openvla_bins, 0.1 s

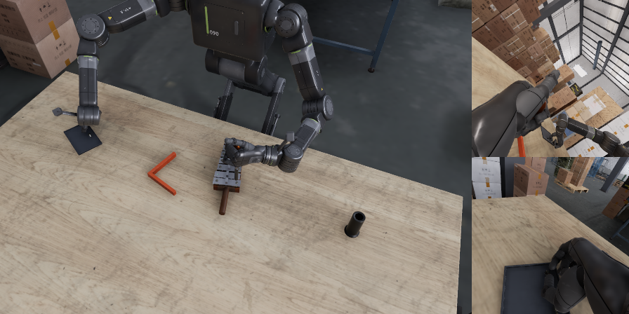R -604 -121 1489, -36 56 75, -11 -82 56, 2, tips 17 34 107, 19 59 108, 6 44 74, -10 40 67, -21 39 60. L -40 -62 1152, -77 -59 25, 60 -54 59, 0, tips 69 -93 79, 22 -33 69, 5 -29 61, -12 -28 58, -29 -50 73. Base. Camera 1083, 1 -64 -77

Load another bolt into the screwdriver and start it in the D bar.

128 129 129 128 128 128 6 128 128 128 128 128 128 128 128 128 128 128 128 128 128 128 128 128 128 128 128 128 0 128 128 128 128 128 128 128 128 128 128 128 128 128 128 128 128 128 128
